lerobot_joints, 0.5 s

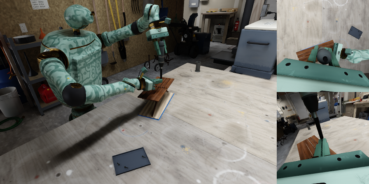R joints 90 37 -99 105 -15 -23 -73, 606 6 191, 63 76 -17, 77 -64 0, 2. L joints 118 13 -77 71 124 -105 53, 617 10 359, 32 -26 -91, -64 -77 0, 31. Torso joints 240. Base. Camera 782 -847 601, -30 82 -48, 95 31 -6
{"right_j1.pos": 90.2, "right_j2.pos": 36.9, "right_j3.pos": -99.2, "right_j4.pos": 105.3, "right_j5.pos": -15.3, "right_j6.pos": -23.5, "right_j7.pos": -72.5, "right_grip.pos": 2, "left_j1.pos": 117.7, "left_j2.pos": 13.0, "left_j3.pos": -77.4, "left_j4.pos": 70.6, "left_j5.pos": 124.0, "left_j6.pos": -105.3, "left_j7.pos": 53.0, "left_grip.pos": 28, "t1.pos": 240.2, "forward.pos": 0.0, "left.pos": 0.0, "turn_left.pos": 0.0}

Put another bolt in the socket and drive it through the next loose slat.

{"right_j1.pos": 89.9, "right_j2.pos": 37.0, "right_j3.pos": -98.7, "right_j4.pos": 105.4, "right_j5.pos": -15.7, "right_j6.pos": -23.5, "right_j7.pos": -72.4, "right_grip.pos": 0, "left_j1.pos": 117.3, "left_j2.pos": 13.2, "left_j3.pos": -77.5, "left_j4.pos": 71.0, "left_j5.pos": 123.7, "left_j6.pos": -105.0, "left_j7.pos": 53.0, "left_grip.pos": 0, "t1.pos": 240.3, "forward.pos": 0.0, "left.pos": 0.0, "turn_left.pos": 0.0}
